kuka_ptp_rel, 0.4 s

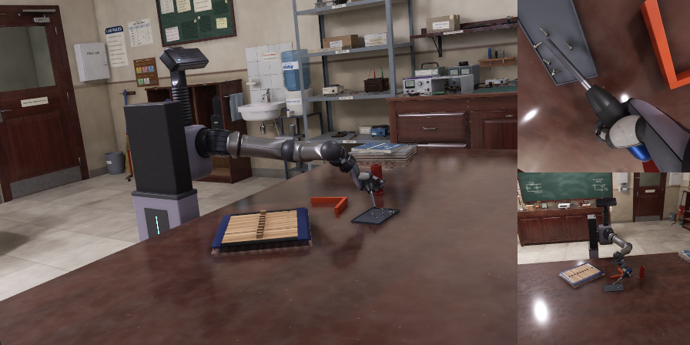R joints 69 50 -86 76 -30 83 -54, 153 -786 74, 44 -88 -15, 14 23 -96, 0, tips 13 41 102, 17 49 103, 3 36 103, -10 45 101. Torso joints 611. Base. Camera -1496 -1586 526, 76 61 -20, 60 -79 -11

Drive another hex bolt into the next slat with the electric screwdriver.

PTP_REL {A1 -0.51, A2 -0.10, A3 1.10, A4 -0.34, A5 -0.02, A6 -0.74, A7 -0.62}
